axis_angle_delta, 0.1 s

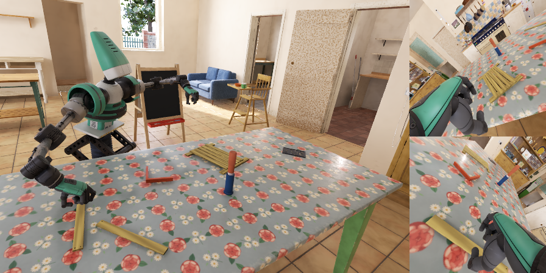R 397 -673 812, 1 -2 -100, 76 65 0, 25, tips 16 19 107, 16 74 107, 7 43 74, -10 40 66, -21 39 59. L 549 239 1008, 22 -15 -96, -79 55 -27, 25, tips 16 -19 106, 17 -74 107, 6 -43 74, -10 -40 66, -21 -39 60. Base. Camera 1011 -1254 1424, -21 90 -38, 96 26 6

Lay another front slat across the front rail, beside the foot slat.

right position: 0.4 -0.6 0.2; rotation: 0.67 0.75 0.00 1.4; gripper: 2.5; thumb: 0.0 0.0 0.0; index: 0.1 0.0 0.0; middle: 0.0 0.0 0.0; ring: 0.0 0.0 -0.1; little: 0.0 0.0 -0.1
left position: 0.0 0.0 0.0; gripper: 2.5; thumb: 0.0 0.0 0.0; index: 0.0 0.0 0.0; middle: 0.0 0.0 0.0; little: 0.0 0.0 -0.1
base: 0.0 0.0 0.0
